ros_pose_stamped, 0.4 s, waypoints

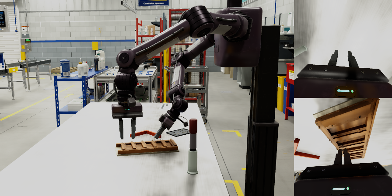R 435 6 822, 58 3 -81, -4 100 1, 6. L 520 484 975, 0 0 -100, 97 26 0, 31. Base. Camera 348 1609 1336, 8 -98 -19, -100 -8 -1
right_pose: {position: {x: 0.4349, y: 0.0063, z: 0.8218}, orientation: {x: -0.020, y: 0.952, z: 0.009, w: 0.304}}
right_gripper: {position: 0.0062}
left_pose: {position: {x: 0.5205, y: 0.4838, z: 0.9755}, orientation: {x: -0.608, y: -0.794, z: 0.000, w: 0.001}}
left_gripper: {position: 0.0311}
base: {forward: 0.0000, left: 0.0000, turn_left: 0.000}

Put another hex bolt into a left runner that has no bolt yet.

right_pose: {position: {x: 0.4349, y: 0.0066, z: 0.8190}, orientation: {x: -0.022, y: 0.952, z: 0.008, w: 0.307}}
right_gripper: {position: 0.0002}
left_pose: {position: {x: 0.5204, y: 0.4834, z: 0.9756}, orientation: {x: -0.608, y: -0.794, z: 0.000, w: 0.001}}
